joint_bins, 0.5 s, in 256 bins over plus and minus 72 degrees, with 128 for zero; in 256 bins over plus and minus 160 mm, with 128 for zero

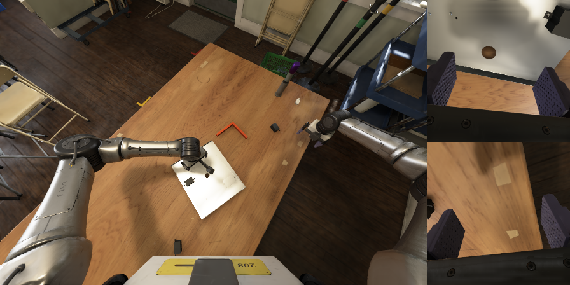R joints 70 62 -101 78 86 -60 62, 508 -492 98, 0 1 -100, -70 -71 -1, 94. L joints 63 31 -100 112 59 -78 -54, 385 89 97, 0 0 -100, -63 78 0, 94. Torso joints 413. Base. Head 0 69. Camera 215 0 776, 36 0 -93, 0 -100 0

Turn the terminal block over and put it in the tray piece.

128 128 128 129 128 128 128 254 128 128 128 128 128 128 128 255 128 221 62 139 128 128
